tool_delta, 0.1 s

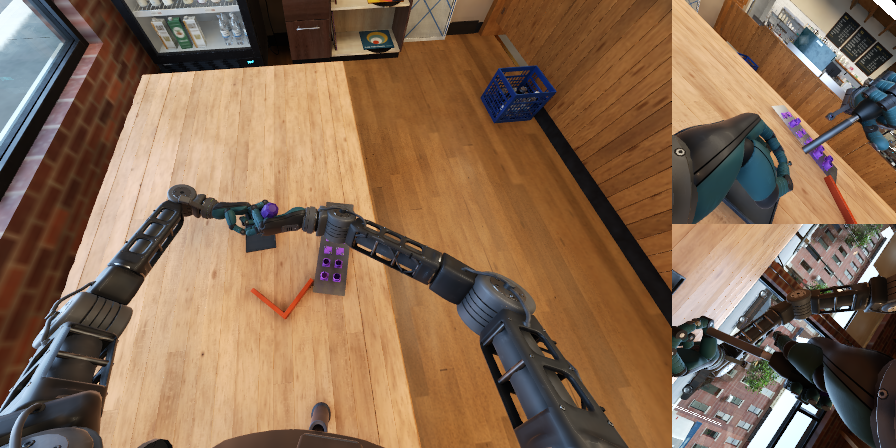R -207 484 280, -74 -14 66, -64 -13 -75, 0, tips 66 95 79, 21 30 72, 5 27 64, -12 29 63. L -245 646 268, 62 31 -72, -71 -16 -68, 0, tips 17 -39 106, 20 -51 108, 7 -45 63, -11 -43 56. Base. Head 7 66. Camera 710, 0 91 41, 100 0 0

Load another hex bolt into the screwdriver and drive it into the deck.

R506505508500501500500t498501501i500500495m500503496r500503495 L501500498504510494500t501495498i501505496m500500500r500500500 B500500500
